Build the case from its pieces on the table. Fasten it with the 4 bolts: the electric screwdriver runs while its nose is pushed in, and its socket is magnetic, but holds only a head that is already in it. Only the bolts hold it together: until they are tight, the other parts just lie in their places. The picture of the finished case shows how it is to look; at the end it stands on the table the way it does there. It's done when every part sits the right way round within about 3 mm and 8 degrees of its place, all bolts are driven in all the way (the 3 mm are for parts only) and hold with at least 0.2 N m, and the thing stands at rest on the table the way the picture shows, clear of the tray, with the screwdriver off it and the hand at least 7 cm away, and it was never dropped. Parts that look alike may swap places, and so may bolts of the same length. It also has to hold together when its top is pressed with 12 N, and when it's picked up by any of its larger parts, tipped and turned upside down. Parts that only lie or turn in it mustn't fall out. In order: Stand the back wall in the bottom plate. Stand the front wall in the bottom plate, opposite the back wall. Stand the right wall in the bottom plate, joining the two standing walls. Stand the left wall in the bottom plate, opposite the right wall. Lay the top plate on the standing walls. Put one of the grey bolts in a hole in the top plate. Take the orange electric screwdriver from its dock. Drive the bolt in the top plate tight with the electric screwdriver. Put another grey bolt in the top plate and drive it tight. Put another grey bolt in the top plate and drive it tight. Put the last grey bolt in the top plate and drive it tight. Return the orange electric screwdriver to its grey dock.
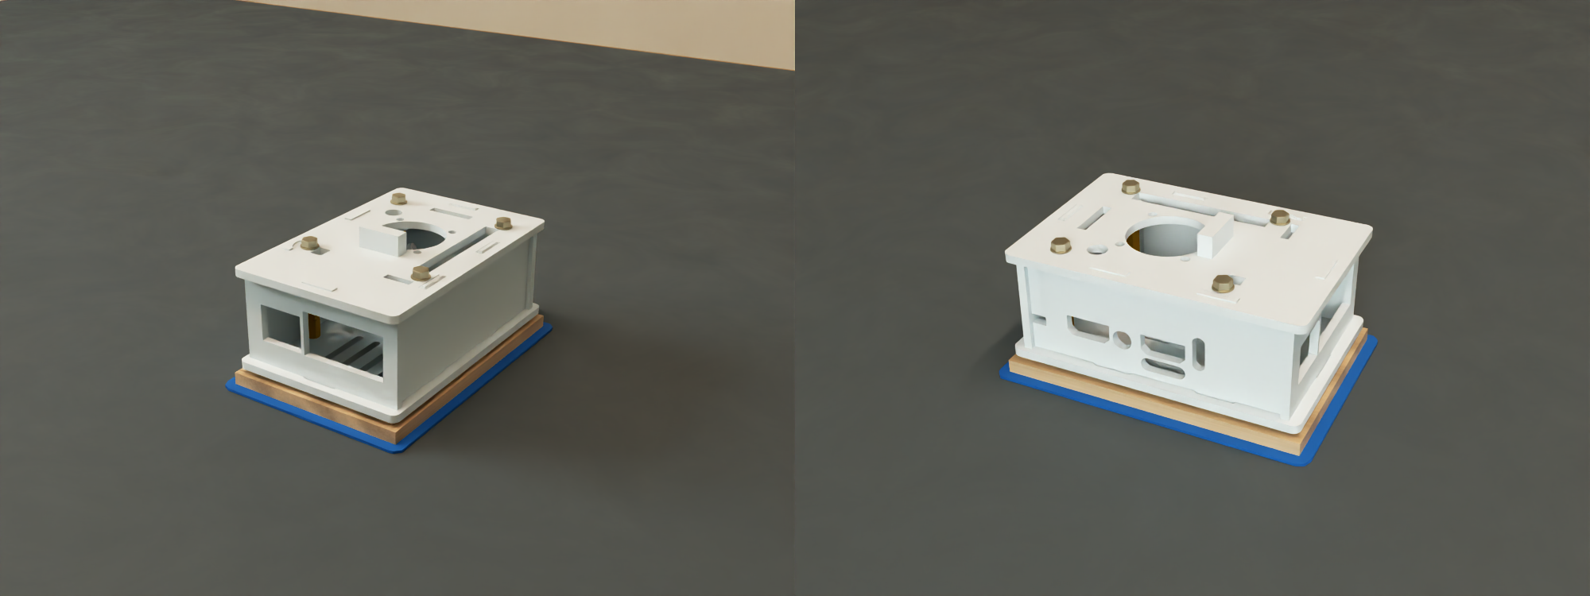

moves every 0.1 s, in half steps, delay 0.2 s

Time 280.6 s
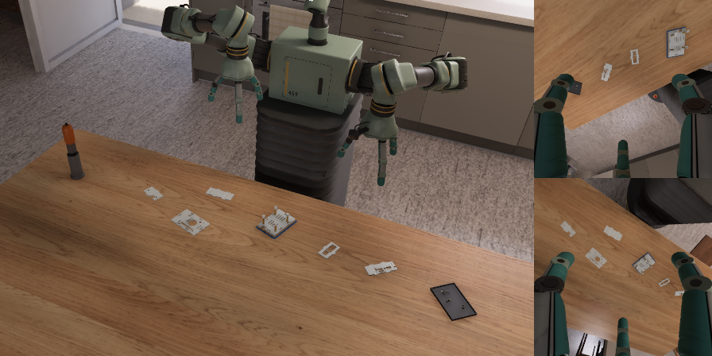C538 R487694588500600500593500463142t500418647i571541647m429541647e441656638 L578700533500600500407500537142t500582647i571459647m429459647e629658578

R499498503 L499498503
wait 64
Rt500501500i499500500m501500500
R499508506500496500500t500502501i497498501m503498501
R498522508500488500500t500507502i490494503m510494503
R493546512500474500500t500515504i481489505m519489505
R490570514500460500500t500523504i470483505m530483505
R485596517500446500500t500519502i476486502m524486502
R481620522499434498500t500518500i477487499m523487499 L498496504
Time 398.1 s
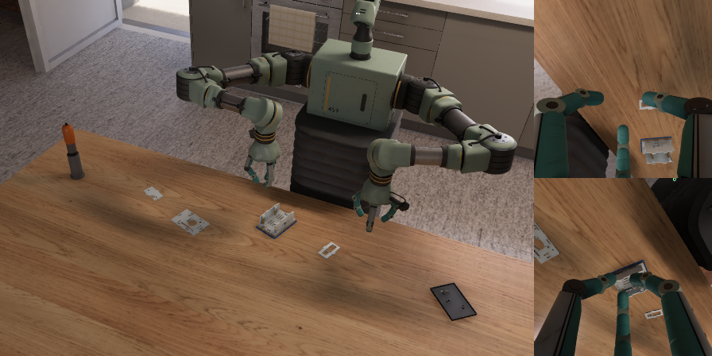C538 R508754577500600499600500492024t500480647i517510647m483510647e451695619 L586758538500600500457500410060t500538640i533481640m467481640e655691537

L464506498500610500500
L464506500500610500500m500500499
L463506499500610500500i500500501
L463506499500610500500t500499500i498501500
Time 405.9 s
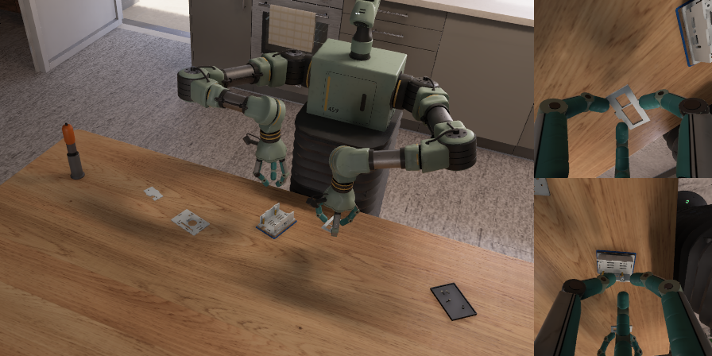C538 R518751573512599495584493554025t500479647i518510647m482511647e454694615 L561762540496600501417496556042t500533634i524485633m478486632e633687534

R559484479469392487500 L502486518522404519500
R556482479466394489500 L502492518527400518500
R556482479463394489500 L502494518531398517500
R556482479460394491500i501501500 L501496519534398518500
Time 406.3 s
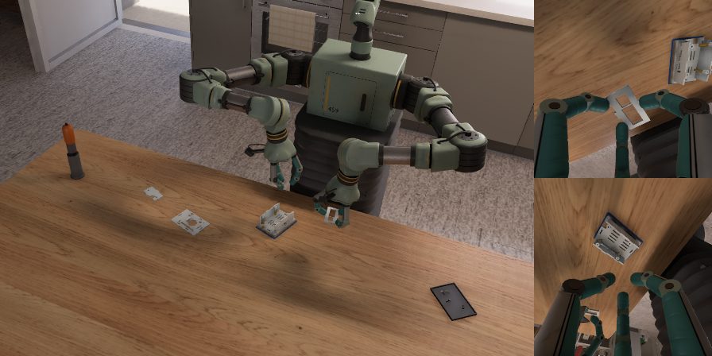C538 R527749569522597491541499591027t500478647i519511647m481511647e455694613 L561758543485599506402485514042t500533634i524485633m478486632e640692534

R557484478458396492500 L502496518537398516500
R557484478455396494500 L502498518541400513500
R557484478452398494500 L502496518545400513500
R557482478451398495500t500499500m499501500 L502496518548402511500
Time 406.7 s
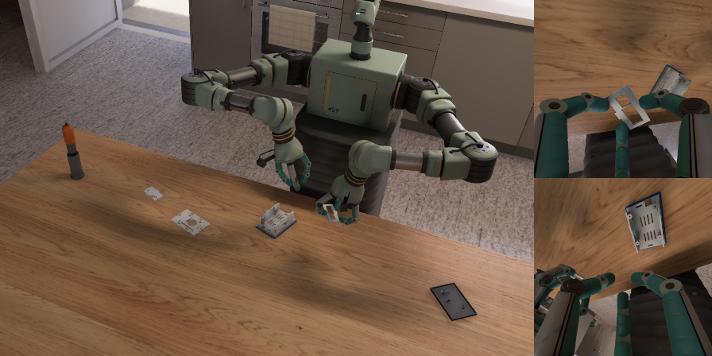C538 R535746566533594487488518598028t500478647i519511647m481511647e457695610 L560758545472595512411479460042t500533634i524485633m478486632e648700535

R556484479449402496500 L502496518553404510500
R553484478447408497500 L501496519556406508500
R546486483453422498500e511504485 L501496519559408508500
R537488487460436498500 L501496519562410506500
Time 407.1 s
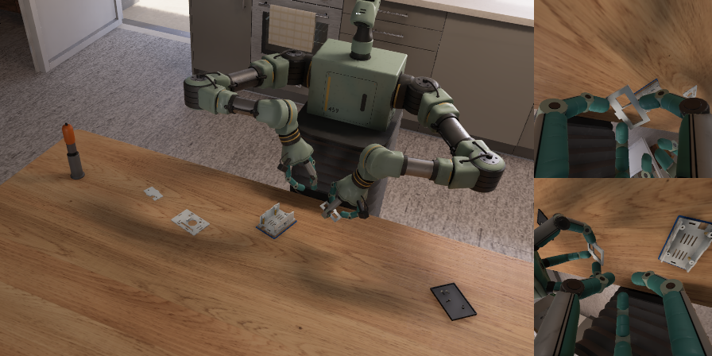C538 R544744562543589484442541571029t500478647i520511647m480511647e459696607 L560758548459589517444490418042t500533634i524485632m478486632e656709537

R526490492470454499500 L501496519566412504500
R521494498480468499500 L501496516567414503500t500491496
R517498503487480499500t500492503 L497496514570414500500i496507497
Rt500489504 L496496519574418498500
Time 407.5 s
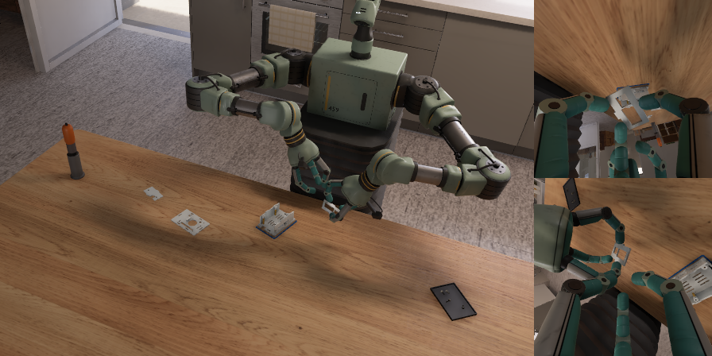C538 R549742559548585481425552541025t500484644i520511647m480512647e460696606 L561757551448583522481515403041t500532633i524485633m480484632e661715540

Rt500490503 L497498521578422497500
Rt500498501 L499496520580424496500
Rt500502500 L501498519580428496500e530542526
Rt500503499 L501496519577434496500
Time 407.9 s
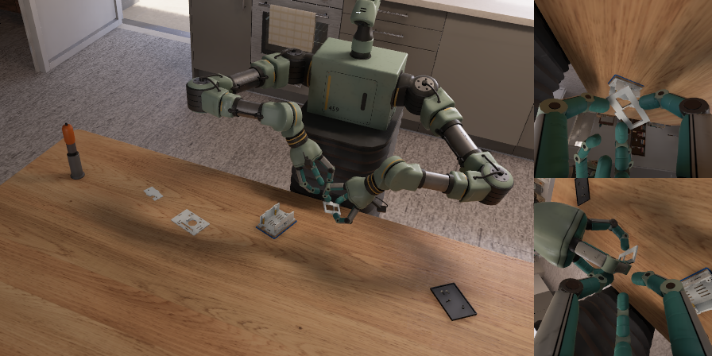C538 R551742559551584480422554532031t500474648i520511647m480512647e461697606 L560757553436572527526554420041t500532634i523485632m478485632e668725545

L501498516568446497500
L501496512557456498500
L500496510542470498500
L500498507528480498500
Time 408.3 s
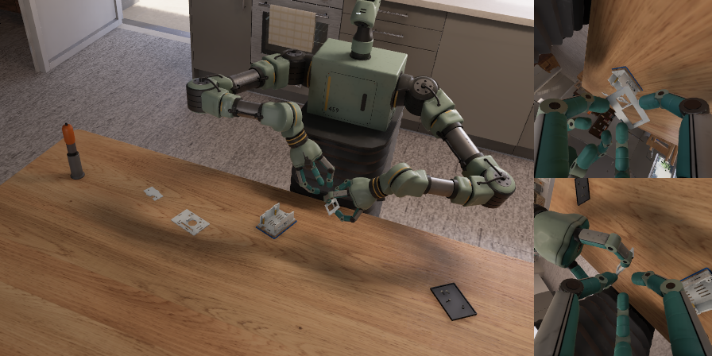C538 R551742559550584480422554532030t500477647i520511647m480512647e461697606 L560756556428562530549577459042t500532634i523485632m478485632e672730549

L499498506516488499500
hold
hold
hold
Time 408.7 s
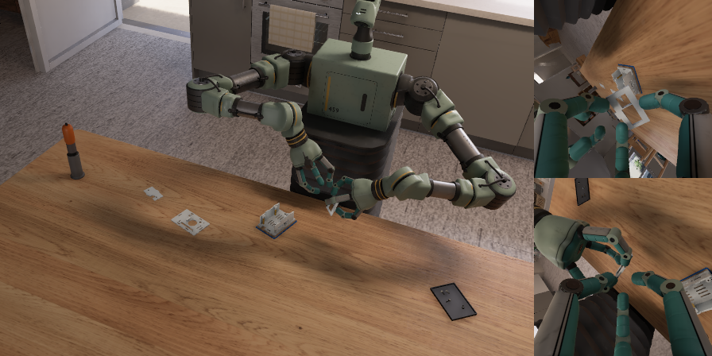C538 R551742559550584480422554532030t500477647i520511647m480512647e461697606 L560756556425558531553581477042t500532634i523485632m478486632e673732550

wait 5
R501500502
R507510500
R515520497
R521534495501502502500
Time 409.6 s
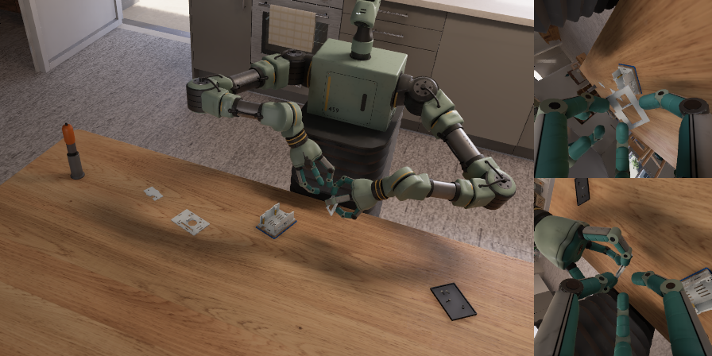C538 R551743559550584480422554532030t500477647i520511647m480512647e461697605 L560756556424558531553582478042t500532634i523485632m477486632e673732550

R523540491
R523538491
R522534493
R518528495
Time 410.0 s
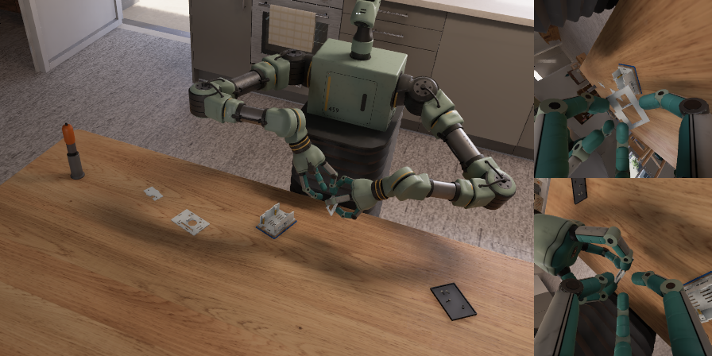C538 R555748558550585481422553533030t500477647i520511647m480512647e463700602 L560756556424558531553582478042t500532634i523485632m477486632e673732550

R517524496
R513520498 Lt500495499i495502498m506502497
R509514499 Lm507501498
R499496503 Lt500498501i496499500
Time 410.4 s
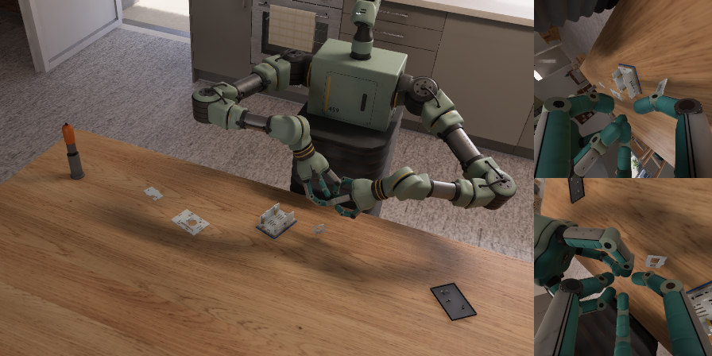C538 R557752556550585481422553533030t500477647i520511647m480512647e466703600 L560756556424558531553582478030t500523630i520491630m478490631e673732550

Lt500498500i497501500m504501500
Lt500497500i497501500m503501500
Lt500497500i497502500m503501500
R498496504 Lt500497500m502501500
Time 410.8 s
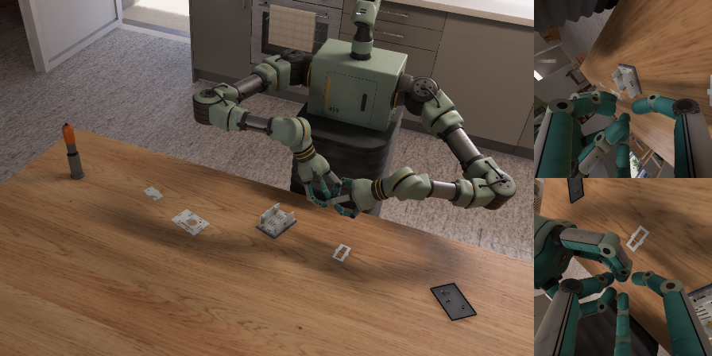C538 R557752556550585480422553533030t500477647i520511647m480512647e466703600 L560756556424558531553582478022t500521630i516491629m484491630e673732550

Lt500503502i505497503m495497503
Lt500504502
hold
hold
hold
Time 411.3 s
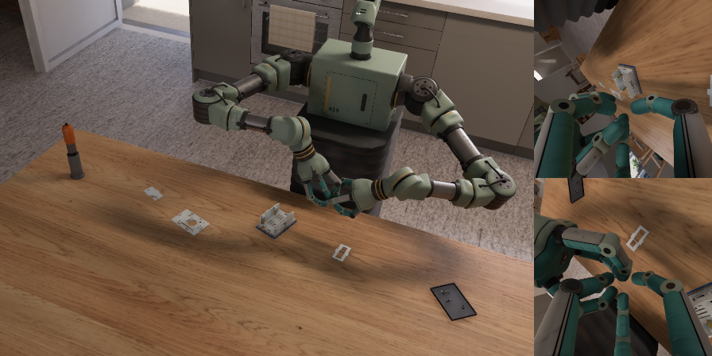C538 R557752557550585480422553533030t500477647i520511647m480512647e465703600 L560756556424558531553582478027t500522632i518489632m482489632e673732550

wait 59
R497492502 L503494501
R490480507 L515486497
R481464511 L526476492
R468444517 L536468490
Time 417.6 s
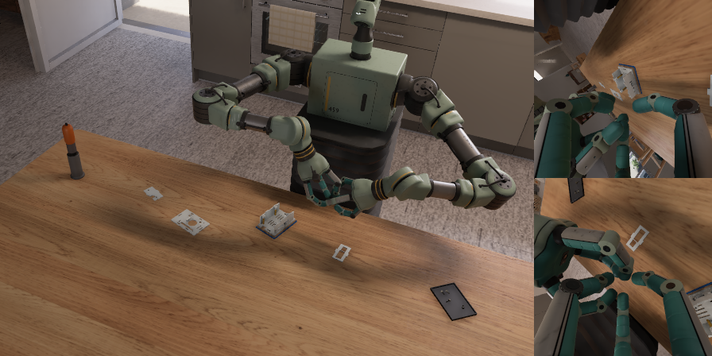C538 R557752557550585480422553533030t500477647i520511647m480512647e465703601 L560756556424558531553582478029t500523633i520489632m481488632e673732550

R462434519 L538466488
R462432519 L534472489
R467442515 L524480493
R476456511
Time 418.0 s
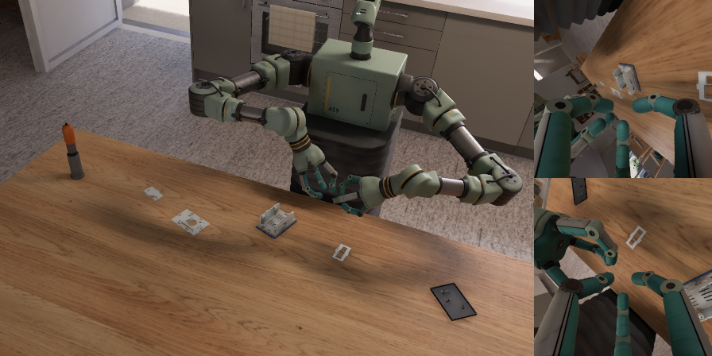C538 R552743559550585480422553533030t500477647i520511647m480512647e461698605 L566751554424558531553582478029t500523633i520489632m481488632e678728552

R483470507
hold
hold
hold
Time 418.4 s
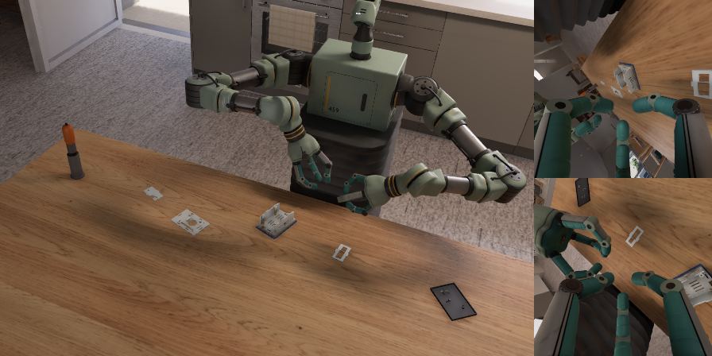C538 R549738560550585480422553533030t500477647i520511647m480512647e459694607 L567750554424558531553582478029t500523633i520489632m481488632e679727552

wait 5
Lm499500500
R492500506501500502500 L497498499493504497500t500501500i501499500
R481504511503500508500 L497502495484510494500
R462512519506500515500 L495508489468520488500t500503500i503498500m497498500
R445518526509500523500 L493514486452532480500t500501500i501500500m499499500
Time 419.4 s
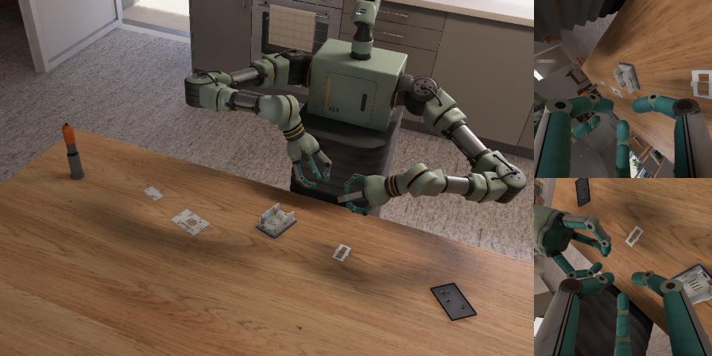C538 R548738560550585480422553533030t500477647i520511647m480512647e459694608 L567750553425558531554582478030t500523633i520489632m480488632e679727552

R424528535511500531500 L491518480439546474500t500504500i504498500m496498500
R408536543513500537500 L490522475431556467500t500501500i501500500m499500500
R396542550517500542500 L491524472429564464500t500506500i505497500m495497500
R388542552519500545500 L490526471431570460500t500502500i501499500m499499500
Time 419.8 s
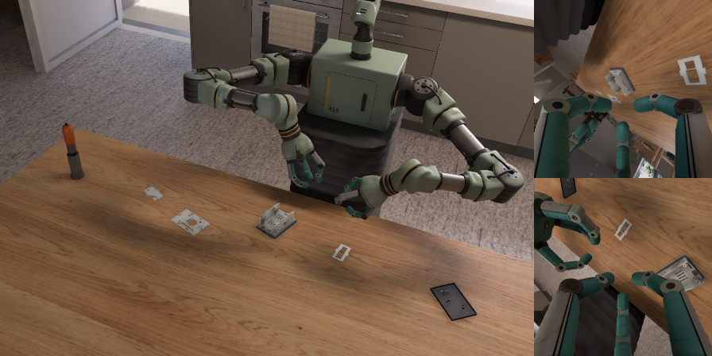C538 R541740563541590484417544535030t500477647i520511647m480512647e458691610 L567753551434569528555570455035t500525633i522487632m478487632e674724548

R390540551519500545500 L490526471435576458500t500506502i505497502m495497502
R397536548517500542500 L489526469441580453500t500504501i502498500m498498500
R415532542512500535500 L490526471448580453500t500505503i505497504m495497504
R431524533510500529500 L490524471456578453500i502499501m498499501
